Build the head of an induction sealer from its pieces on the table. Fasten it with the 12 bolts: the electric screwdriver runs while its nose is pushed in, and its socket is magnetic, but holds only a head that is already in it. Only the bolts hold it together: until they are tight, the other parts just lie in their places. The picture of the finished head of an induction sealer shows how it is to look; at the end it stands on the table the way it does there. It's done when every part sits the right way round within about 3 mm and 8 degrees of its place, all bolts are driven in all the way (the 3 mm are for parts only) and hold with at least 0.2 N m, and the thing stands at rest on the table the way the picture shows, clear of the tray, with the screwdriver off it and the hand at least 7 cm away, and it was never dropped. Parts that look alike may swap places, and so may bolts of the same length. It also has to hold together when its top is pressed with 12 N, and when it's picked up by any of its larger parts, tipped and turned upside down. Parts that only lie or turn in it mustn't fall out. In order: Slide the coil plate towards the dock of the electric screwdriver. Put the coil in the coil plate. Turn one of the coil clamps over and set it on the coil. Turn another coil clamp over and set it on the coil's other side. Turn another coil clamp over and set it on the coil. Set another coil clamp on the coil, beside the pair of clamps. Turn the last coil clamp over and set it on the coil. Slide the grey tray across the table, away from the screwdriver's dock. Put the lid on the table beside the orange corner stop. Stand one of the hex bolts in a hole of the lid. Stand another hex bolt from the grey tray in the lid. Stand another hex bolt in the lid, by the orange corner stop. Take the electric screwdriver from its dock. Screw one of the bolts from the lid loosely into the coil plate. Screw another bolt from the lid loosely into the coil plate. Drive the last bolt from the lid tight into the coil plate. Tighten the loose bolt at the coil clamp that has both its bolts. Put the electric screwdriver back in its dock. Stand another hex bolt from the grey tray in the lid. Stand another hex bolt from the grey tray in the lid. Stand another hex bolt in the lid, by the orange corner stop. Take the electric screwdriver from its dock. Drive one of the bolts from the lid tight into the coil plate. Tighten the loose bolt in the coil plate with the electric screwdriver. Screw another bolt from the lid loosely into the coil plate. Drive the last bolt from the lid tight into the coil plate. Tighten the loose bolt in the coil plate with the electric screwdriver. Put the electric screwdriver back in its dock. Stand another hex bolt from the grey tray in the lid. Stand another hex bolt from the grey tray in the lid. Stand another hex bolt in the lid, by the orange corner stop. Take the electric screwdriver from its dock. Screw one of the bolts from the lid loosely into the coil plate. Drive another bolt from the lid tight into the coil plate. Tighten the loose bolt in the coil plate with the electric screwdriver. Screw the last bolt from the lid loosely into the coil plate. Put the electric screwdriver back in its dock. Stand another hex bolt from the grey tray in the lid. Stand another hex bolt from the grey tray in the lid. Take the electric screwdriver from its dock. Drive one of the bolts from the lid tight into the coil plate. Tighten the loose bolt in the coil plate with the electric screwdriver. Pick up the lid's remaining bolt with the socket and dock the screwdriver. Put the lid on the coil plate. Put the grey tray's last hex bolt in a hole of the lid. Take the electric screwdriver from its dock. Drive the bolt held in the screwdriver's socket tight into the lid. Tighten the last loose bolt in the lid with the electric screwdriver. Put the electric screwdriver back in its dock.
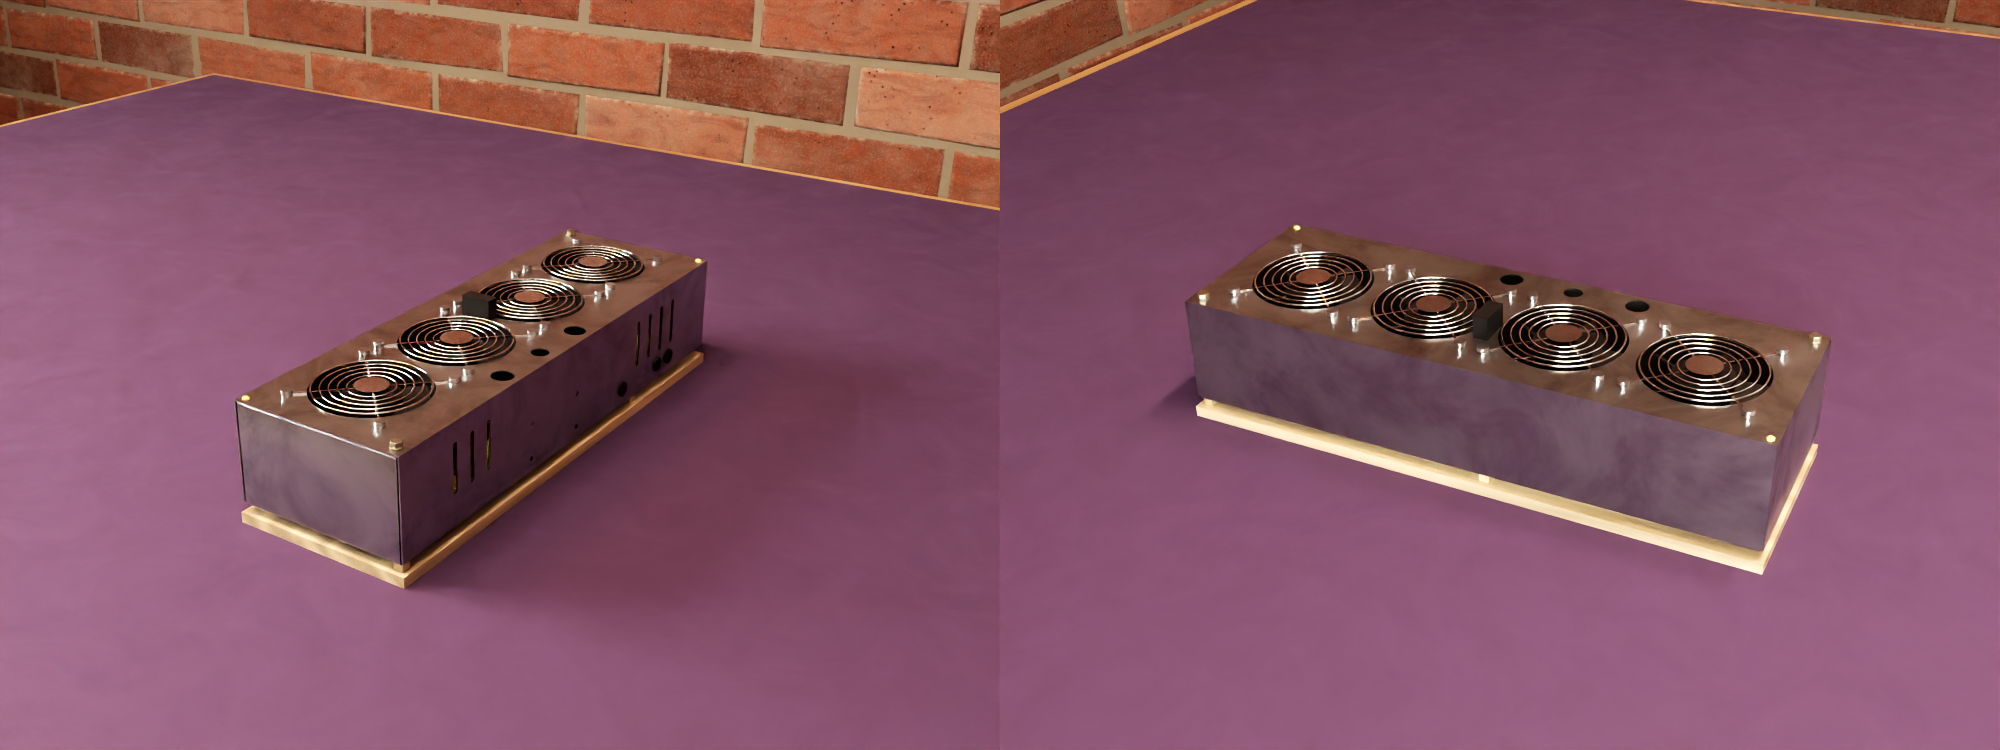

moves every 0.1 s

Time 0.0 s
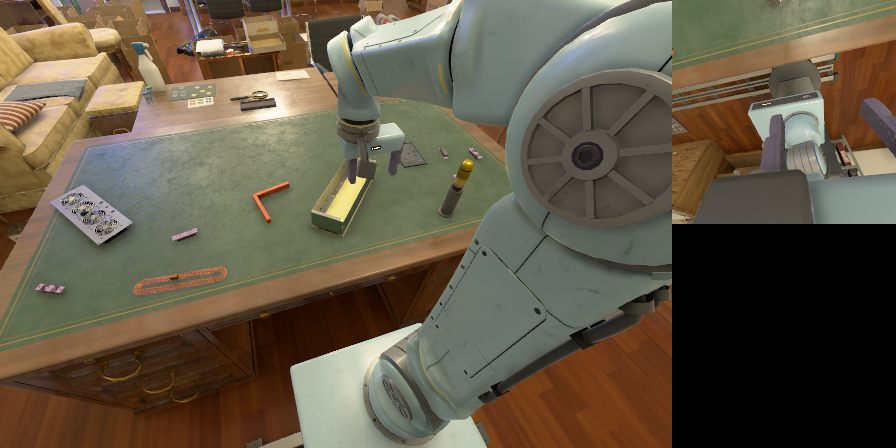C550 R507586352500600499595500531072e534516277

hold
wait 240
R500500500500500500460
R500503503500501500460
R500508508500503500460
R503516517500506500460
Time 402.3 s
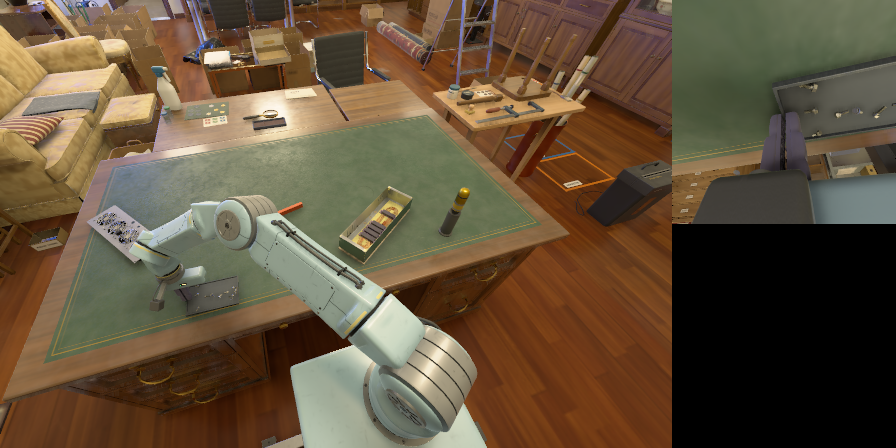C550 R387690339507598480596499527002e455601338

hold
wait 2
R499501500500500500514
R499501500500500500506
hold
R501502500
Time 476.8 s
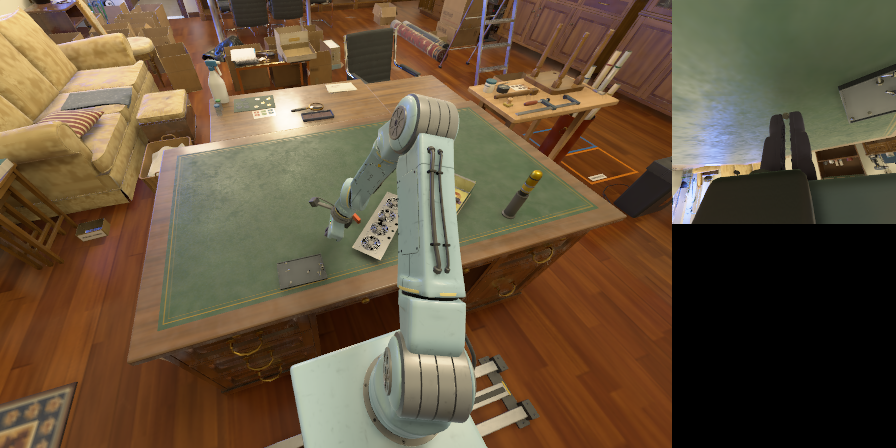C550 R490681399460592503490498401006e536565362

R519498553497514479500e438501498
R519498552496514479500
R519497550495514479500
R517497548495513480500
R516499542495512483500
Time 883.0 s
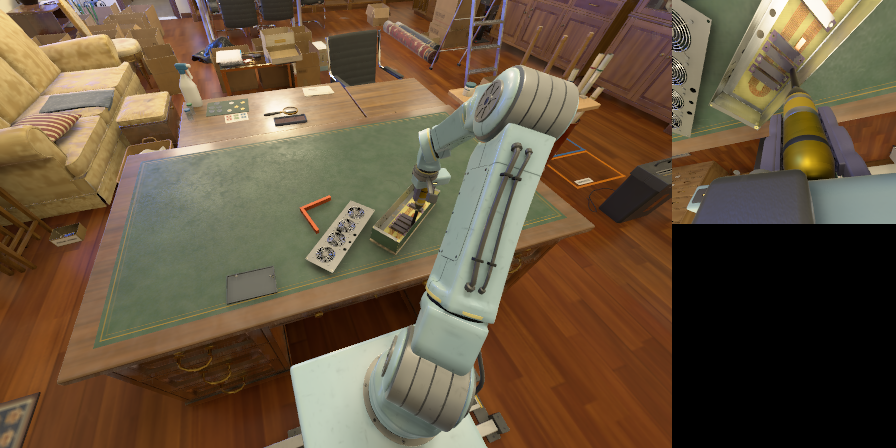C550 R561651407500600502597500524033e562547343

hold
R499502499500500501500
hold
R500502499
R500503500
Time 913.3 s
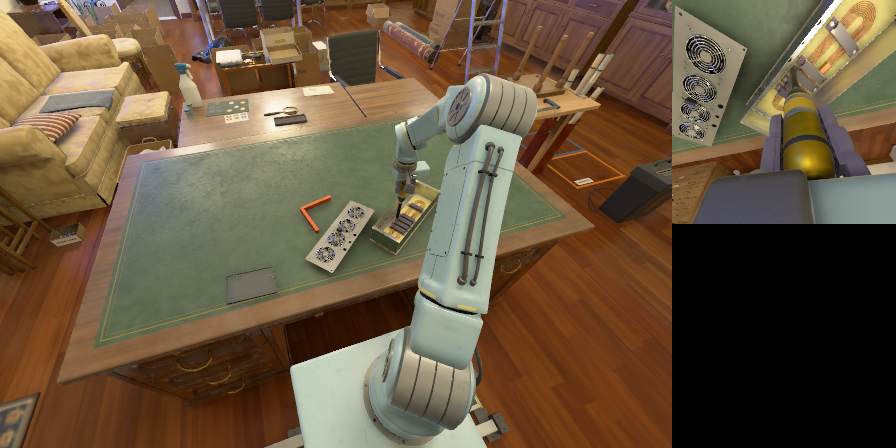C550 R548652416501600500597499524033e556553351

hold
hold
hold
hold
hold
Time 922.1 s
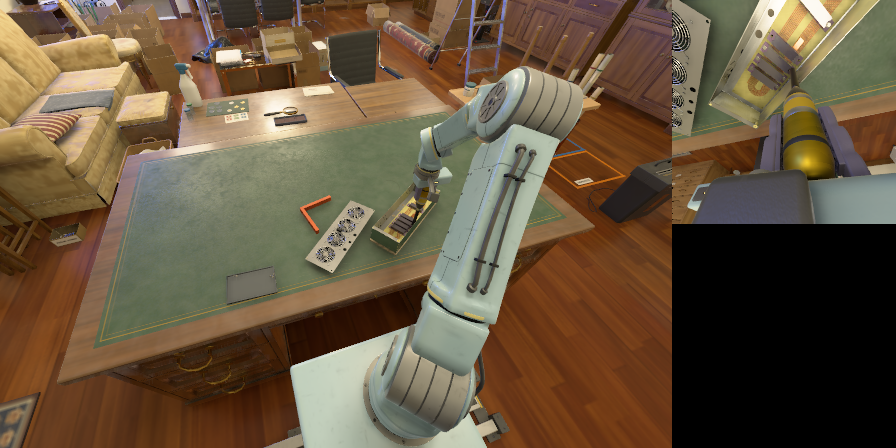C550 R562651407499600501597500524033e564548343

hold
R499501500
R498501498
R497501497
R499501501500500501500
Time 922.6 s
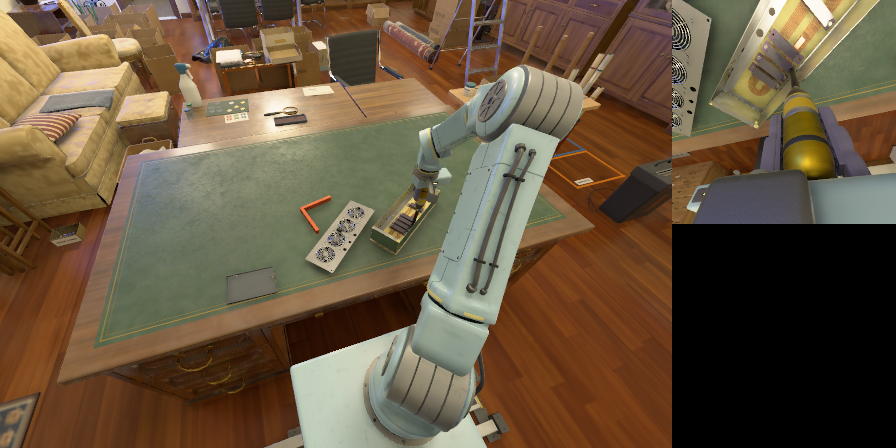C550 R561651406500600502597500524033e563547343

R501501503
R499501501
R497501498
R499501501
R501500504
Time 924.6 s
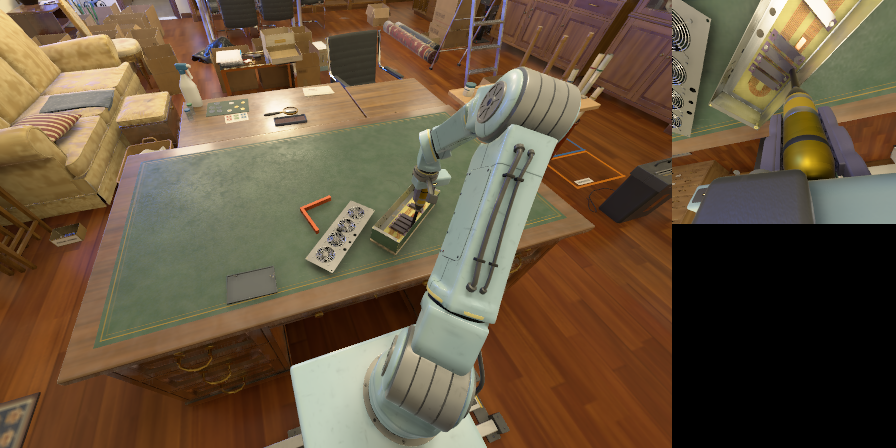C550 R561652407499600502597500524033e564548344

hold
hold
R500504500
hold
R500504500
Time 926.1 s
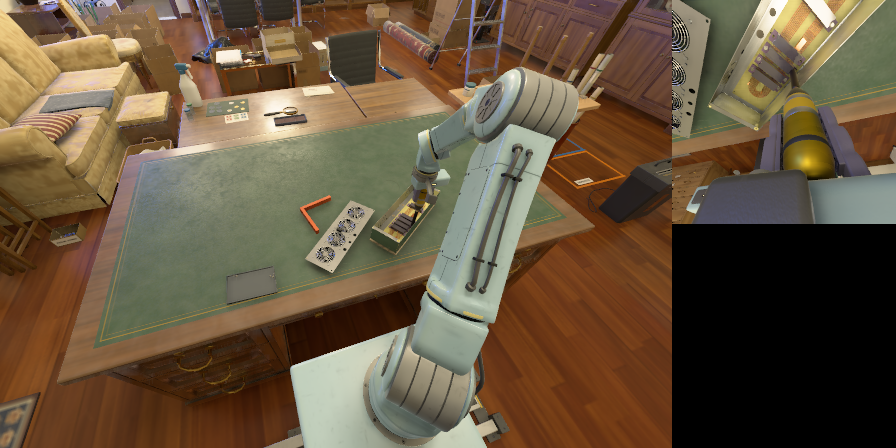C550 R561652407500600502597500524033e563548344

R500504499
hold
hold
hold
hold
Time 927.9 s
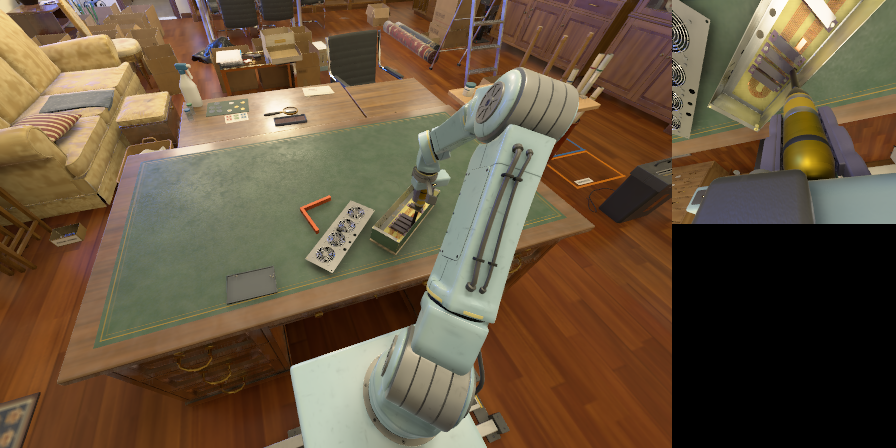C550 R561653407499600502597500524033e563548344

R500501501
R500500501
R500501501
hold
R499504501
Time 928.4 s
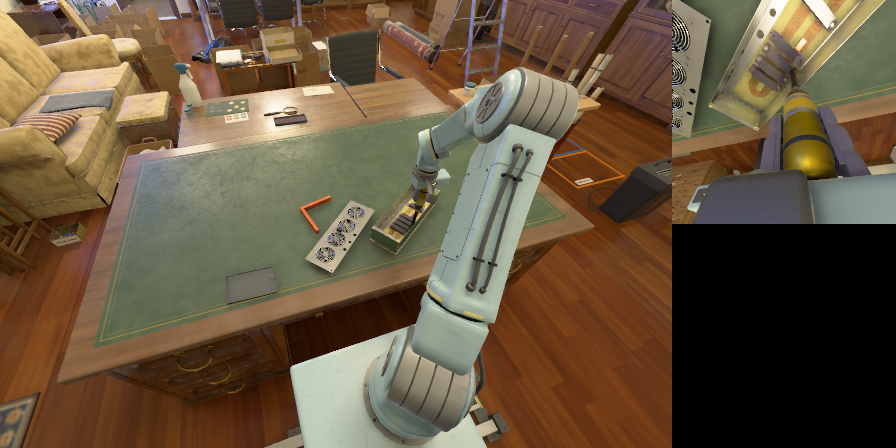C550 R561652407499600501597500524033e563548344

R499507501
hold
hold
hold
hold
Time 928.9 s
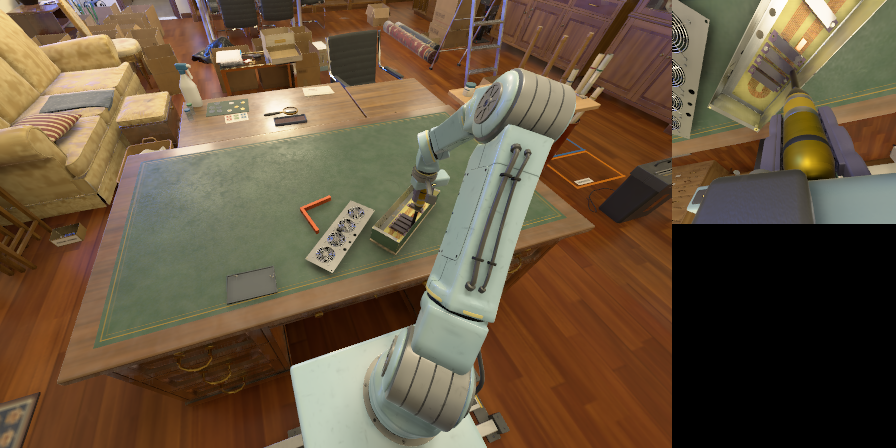C550 R561653407500600501597500524033e563549345

hold
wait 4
R499503501
R500499501
R500497501
R500498500
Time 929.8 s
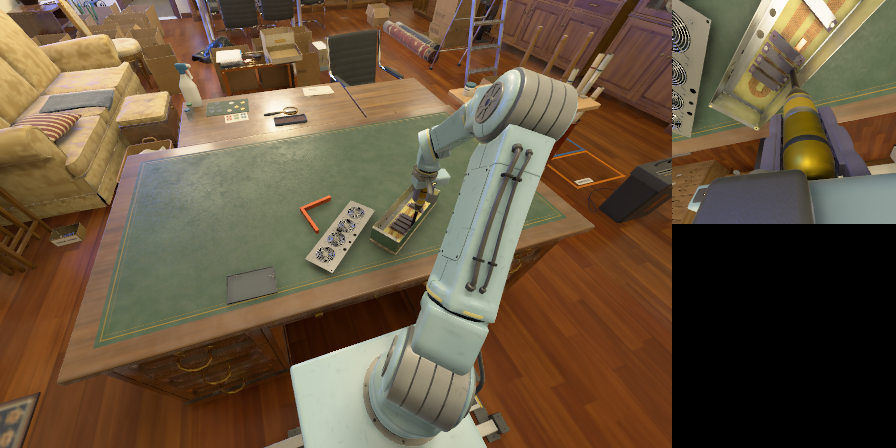C550 R561652407499600501597500524033e563548344

R500497500
hold
R500496501
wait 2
R500498500
hold
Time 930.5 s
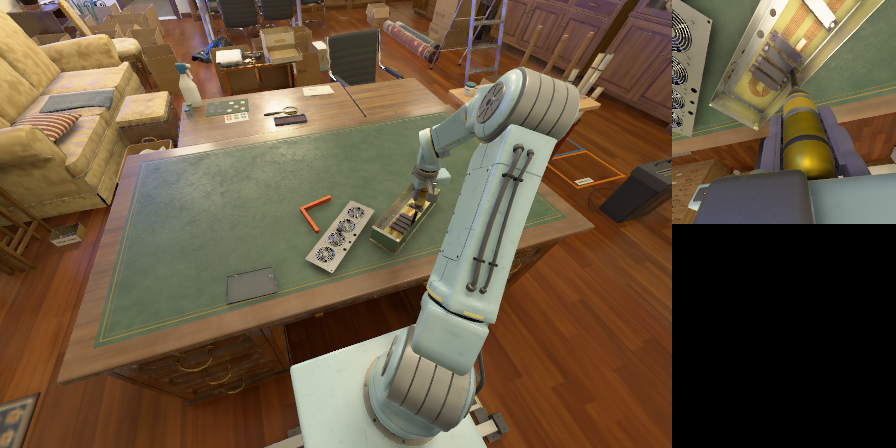C550 R561652407499600501597501524033e563548344

hold
R501498499502500501500
R503498498503500502500
R504497497503500503500
R504497498503500503500
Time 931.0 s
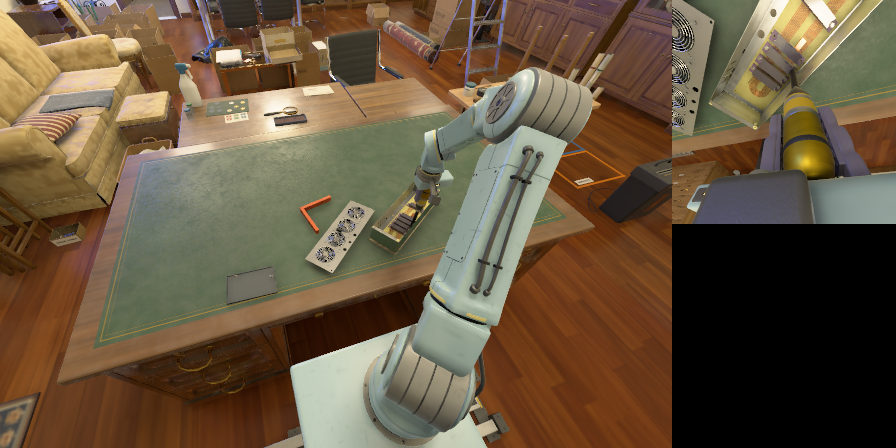C550 R562652406495600504597504524033e566548342

R502497499
hold
R498497501500500498500
R497497502499500497500
R497500502498500497500
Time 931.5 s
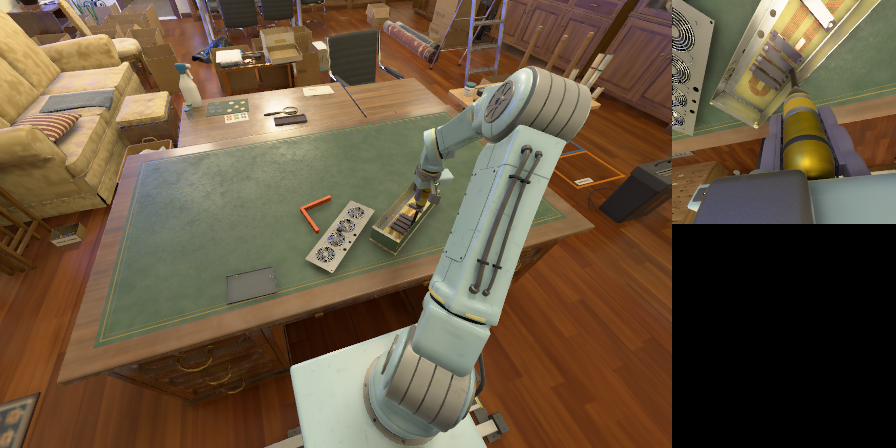C550 R562651406497600503597502524033e565547342

R497501502498500497500
R498500501
hold
hold
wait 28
R500497500e504500498
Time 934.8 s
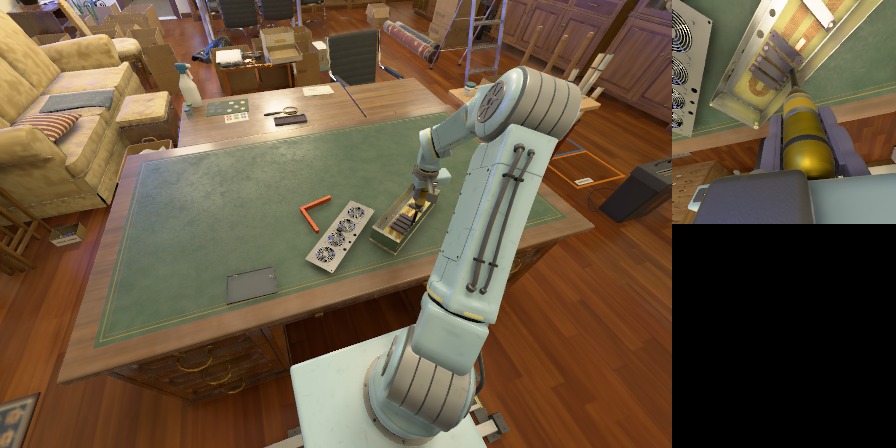C550 R561651407499600502597500524033e563548343

R499490500
R499481500
R499472501
R500469501
R499474500
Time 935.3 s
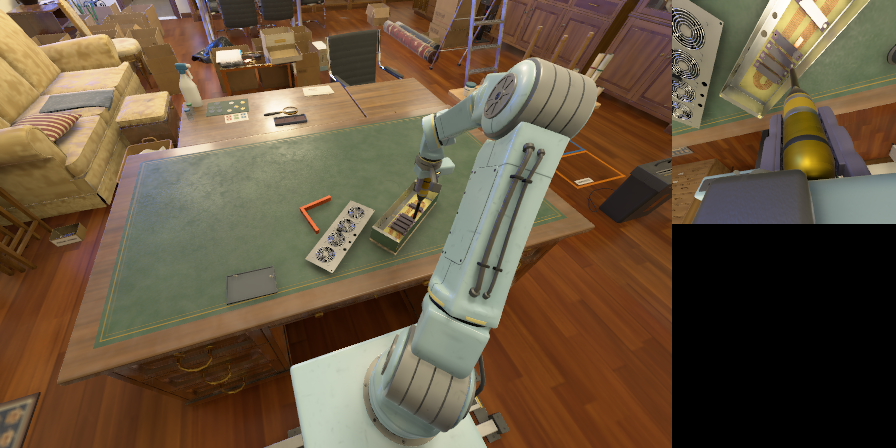C550 R561640407499600502597500523033e563543338

R494482498
R485487495
R474490489
R462492484
R455494481
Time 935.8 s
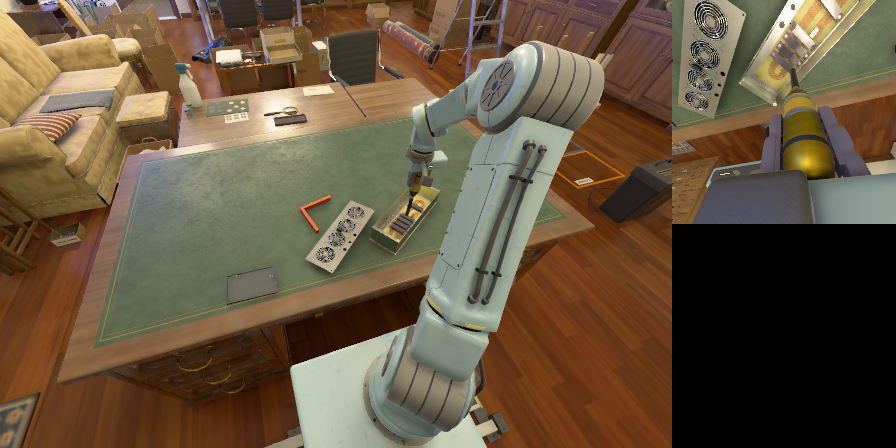C550 R550634403499600502597500524033e556537334

R452495480
R450496480
R448497480
R447498480
R448498481e478495495
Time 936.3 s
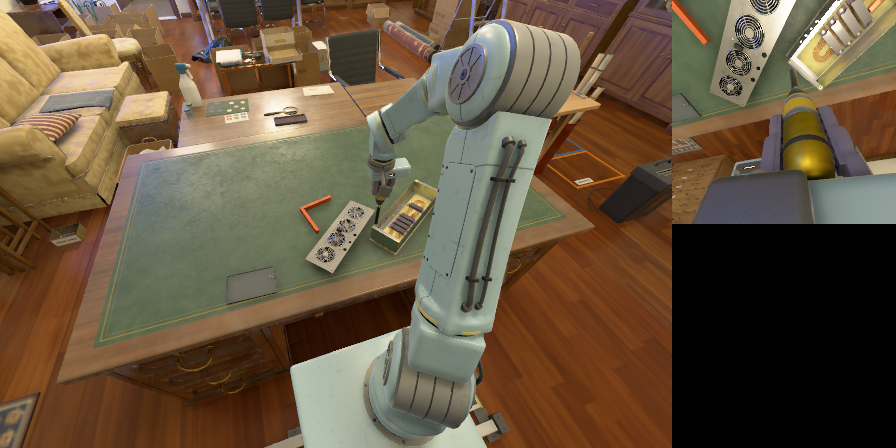C550 R523632392500600502597500523033e542531329

R447499481
R447500482
R448501481
R449501481
R450501481
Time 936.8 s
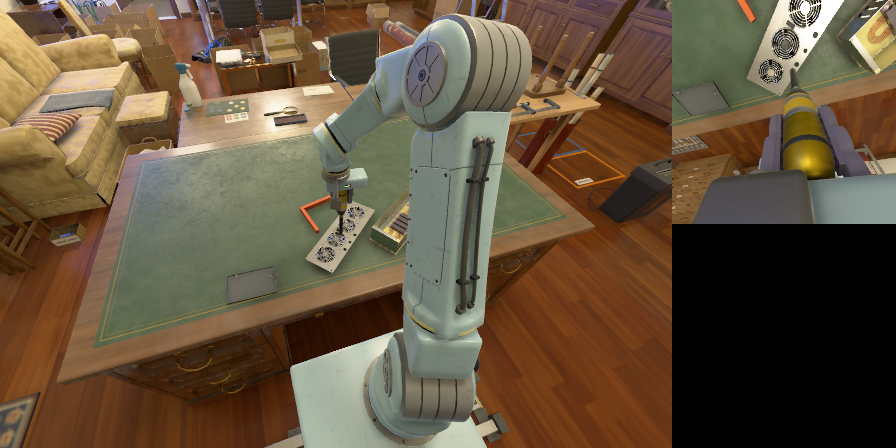C550 R494632381500600502597500523033e529530327

R450502481
R452507482
R461517485e478510511
R471524489
R483522493
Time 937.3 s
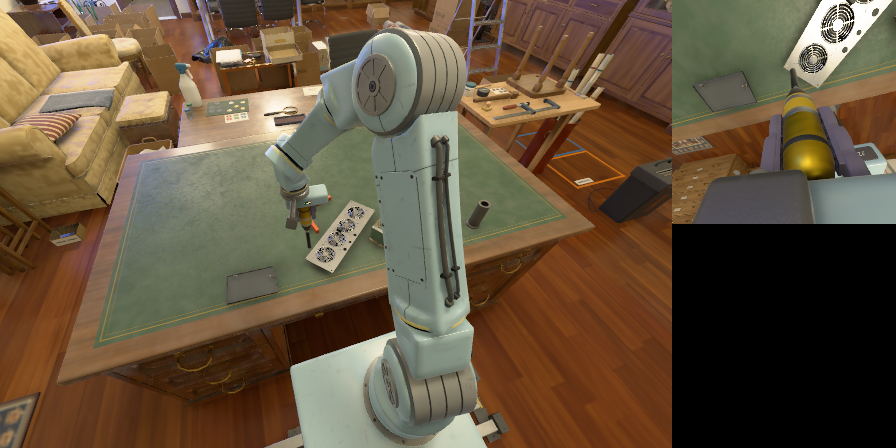C550 R473638373500600502597499524033e517534331

R492515495500500499500
R498507498
hold
R501499500
hold
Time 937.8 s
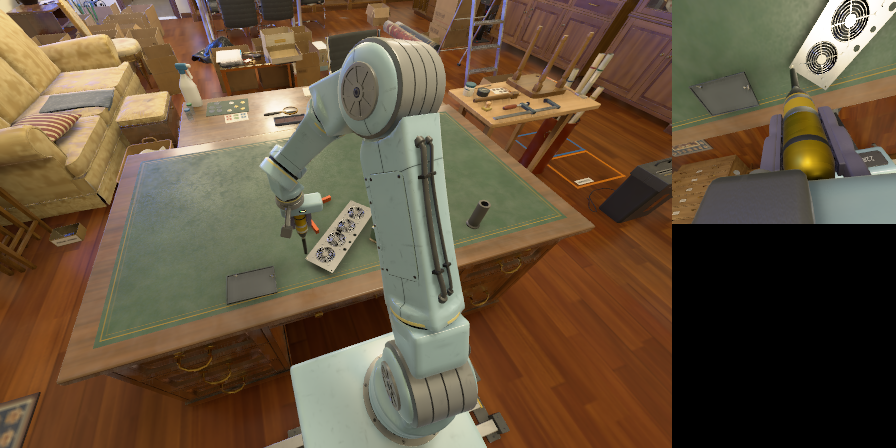C550 R469644371501600502597499524033e514535332

hold
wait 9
R499503500
R498509501
R498512501
R499511501
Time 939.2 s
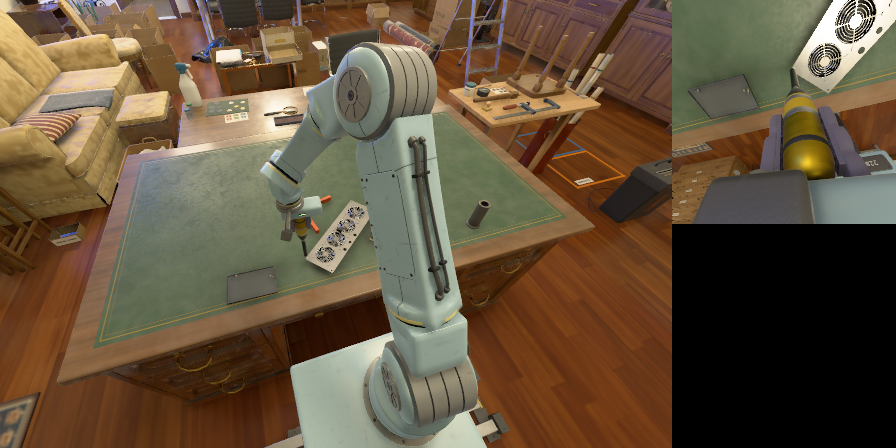C550 R469647371501600502597499523033e512537334

R500508500
R500506499
R500503499
hold
hold
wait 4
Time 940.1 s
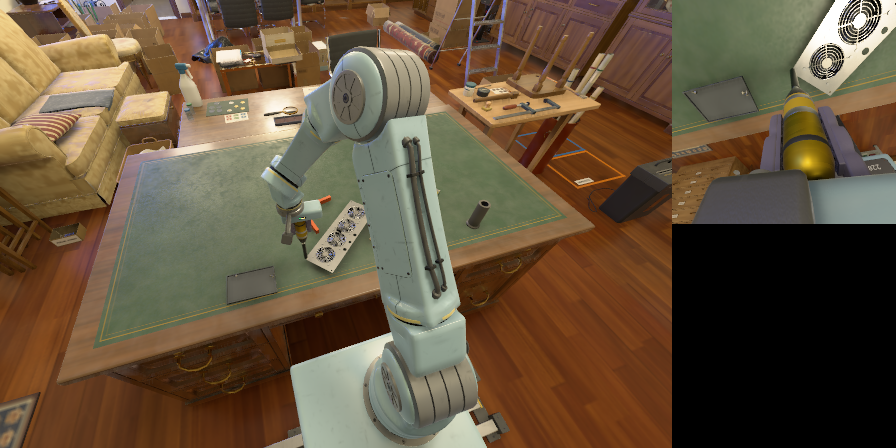C550 R469650371501600502597499524033e511539336

R500500500
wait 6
R500500499
R502500496
hold
R501501502
R501501503
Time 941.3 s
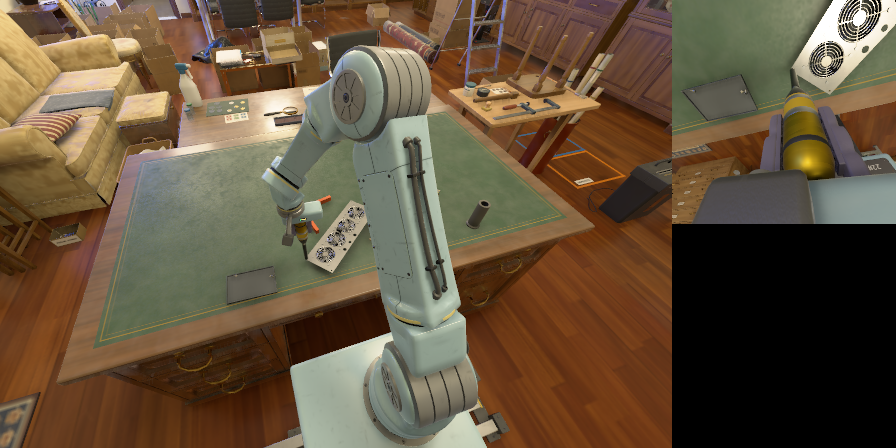C550 R469650370501600502597499524033e511538336

R502501498
hold
R501501500
R500500503
R500500501
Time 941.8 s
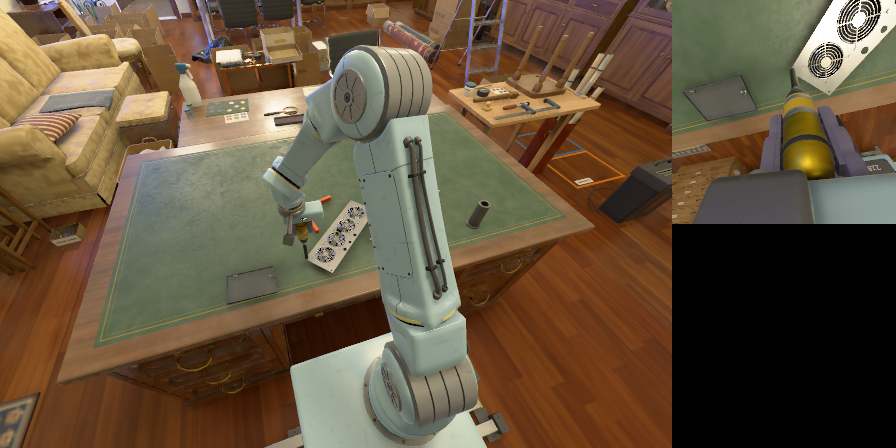C550 R470651371501600502597499524033e511538336

R500500499
R500500498
hold
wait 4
R500501500
R500503500
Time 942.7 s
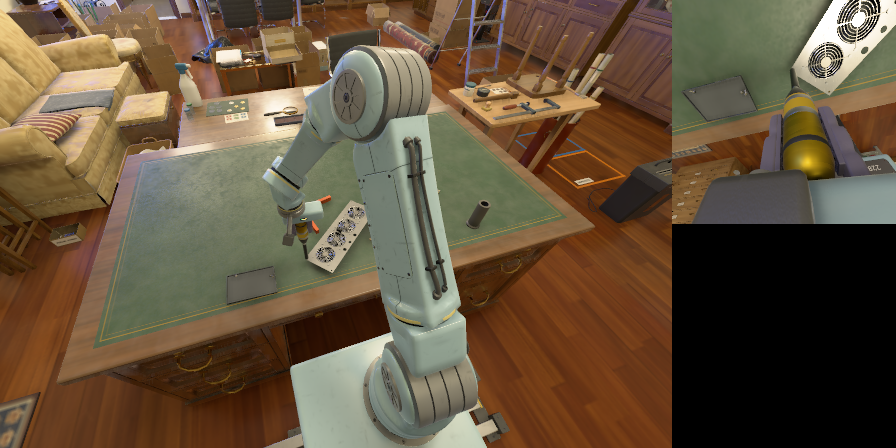C550 R470651371501600503597499524033e511538335

hold
R501504500
hold
hold
R500500500
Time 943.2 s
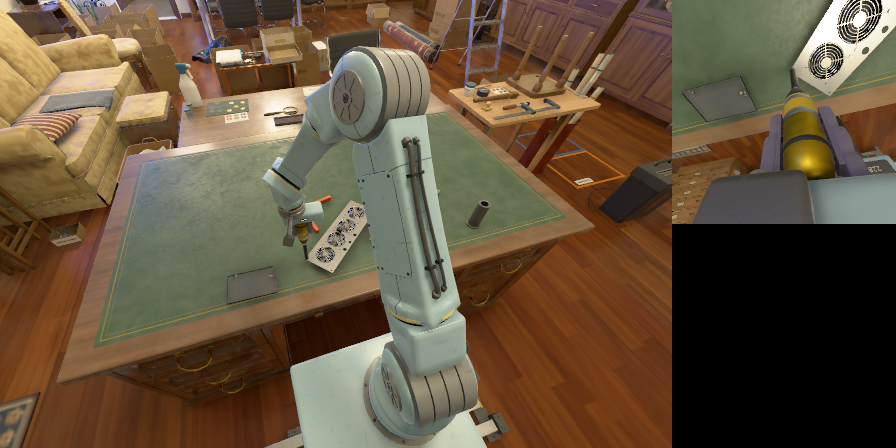C550 R470651371501600503597499524033e511539336

R499496500
R499492500
R500488500
R500486500
R500484500
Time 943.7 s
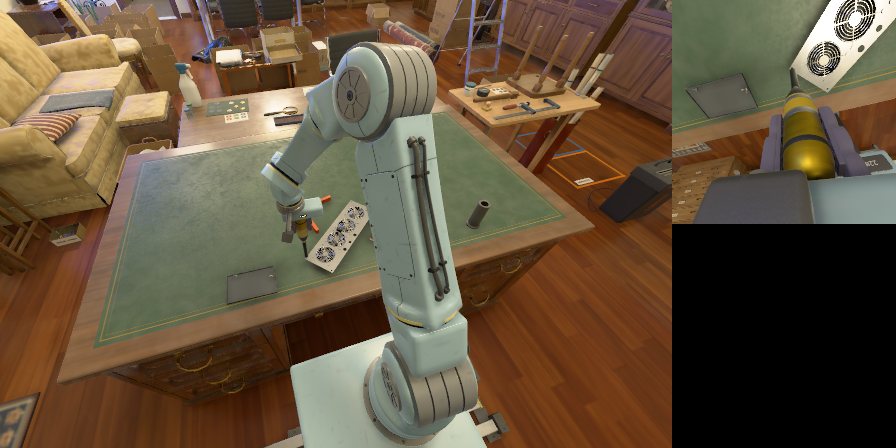C550 R470647371501600502597498523033e512537334

R500487500
R500493500
hold
hold
hold
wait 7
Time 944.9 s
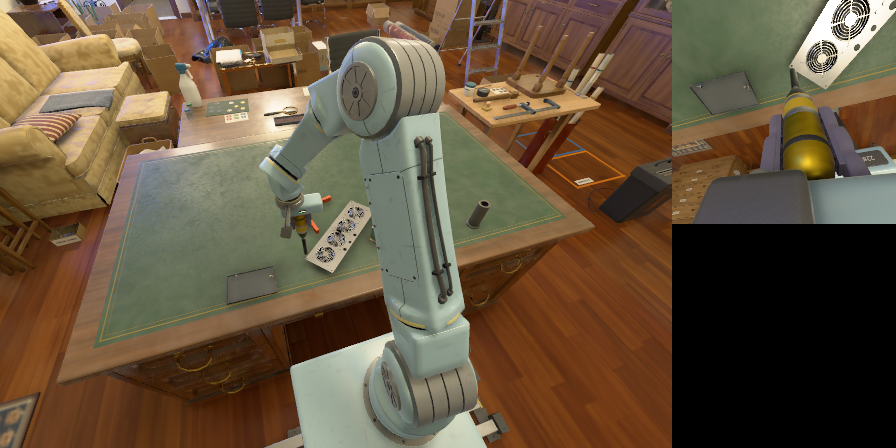C550 R469644371501600502597499524033e513535332

hold
hold
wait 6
R503494501
R507487503
R515479506
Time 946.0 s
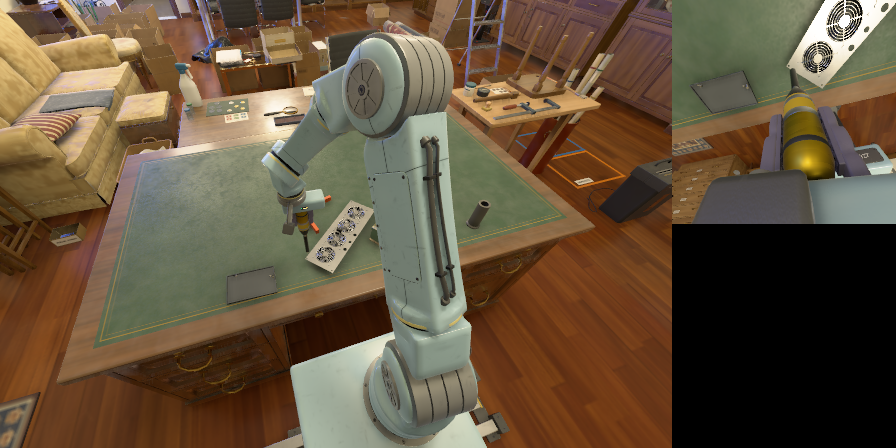C550 R471641371501600502597499524033e515534331

R522474509
R531478513
R538486516e525494496
R543493518
R545496518
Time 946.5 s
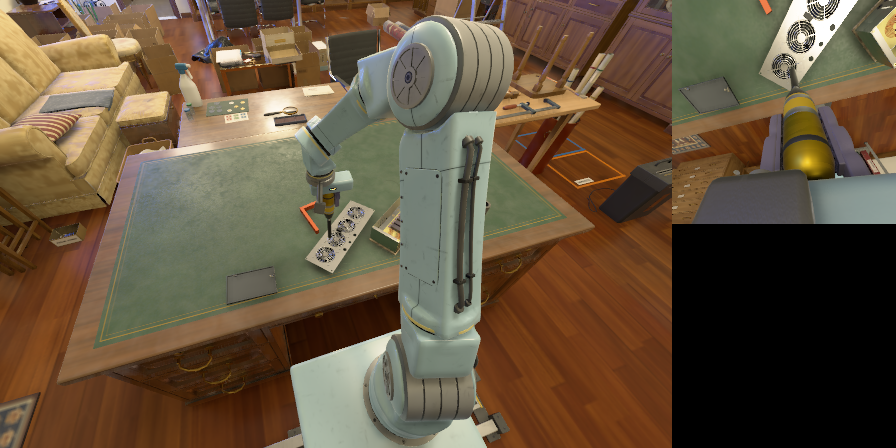C550 R491632380500600502597499524033e527530327

R546498519
R549499520501500500500
R550500519
R550499518
R551500519500500500500
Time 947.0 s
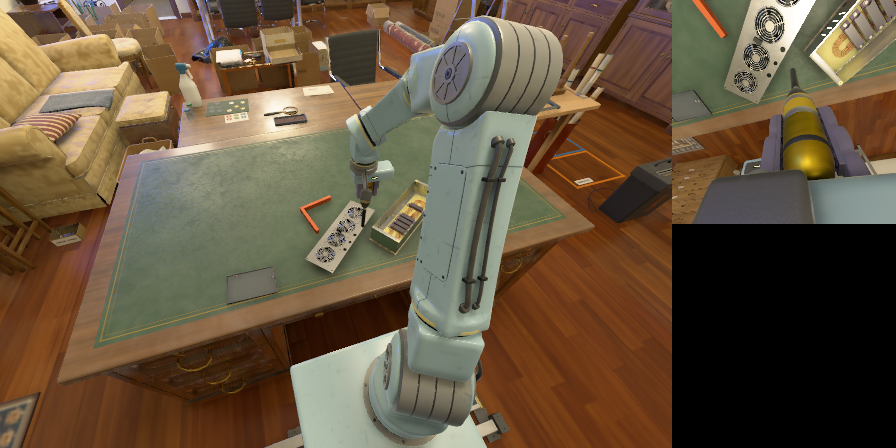C550 R517632390500600502597500524033e539531328

R551501520
R548500521e526509508
R547500521
R547500520
R547502519
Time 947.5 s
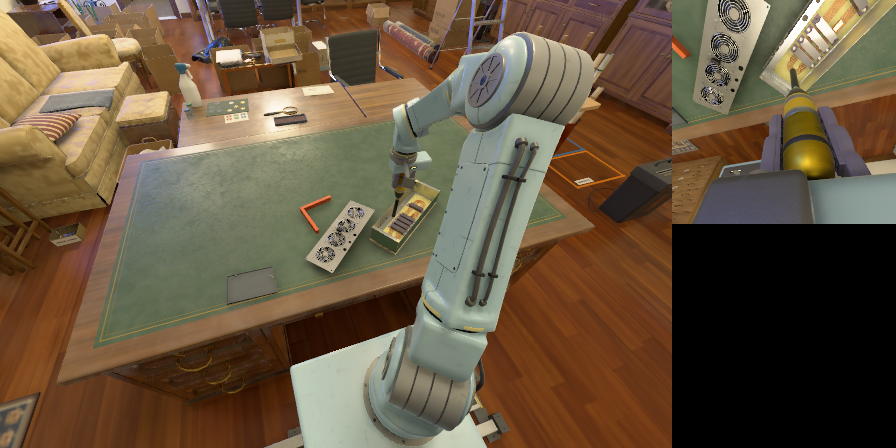C550 R543633402499600502597500524033e552535333

R548502519
R547502519501500500500
R539501515
R529501511
R517504507
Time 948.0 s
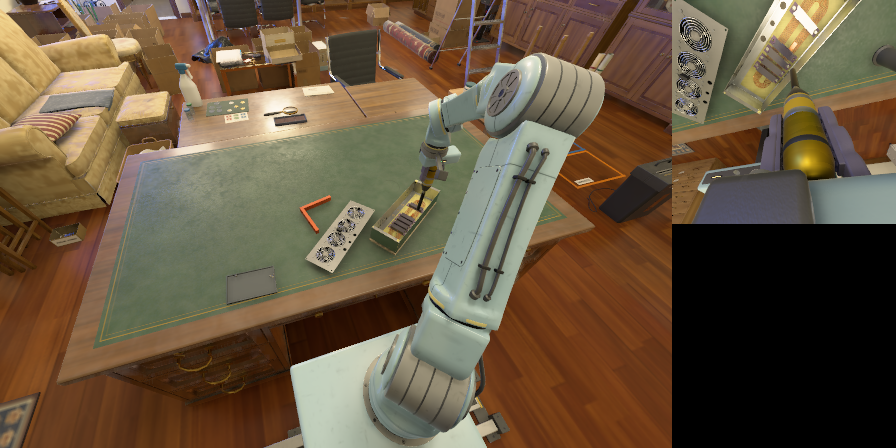C550 R564634410499600503597500524033e563542337

R507510503500500500500
R501517501
R499524500
R500523500
R500516499
